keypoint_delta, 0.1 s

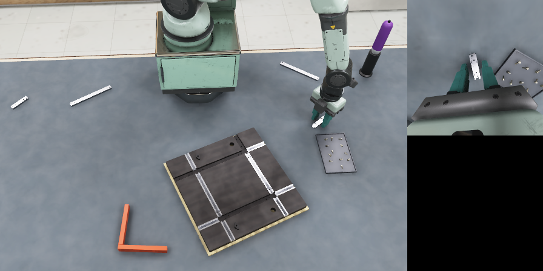R 389 1053 824, 0 100 0, 65 0 -76, 31. Camera 1071, 0 81 58, 100 0 0

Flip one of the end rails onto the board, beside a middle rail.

R499502499504500497498499504
